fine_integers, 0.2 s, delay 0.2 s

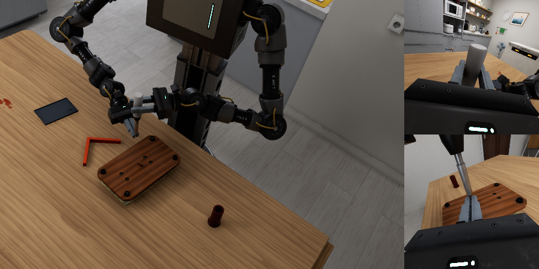R 455 -12 152, 53 82 -22, 84 -54 -1, 3. L 469 -14 305, 66 -75 -5, -75 -66 0, 30. Base. Camera 1307 457 1250, -66 -17 -73, -42 89 17
45459,-1244,15176,-18201,-9855,-14547,286,46936,-1413,30486,17656,-7994,16780,3044,0,0,0

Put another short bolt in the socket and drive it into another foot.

45549,-1188,15364,-18507,-9557,-14885,0,46915,-1426,30525,17654,-7995,16780,0,-3,-1,2
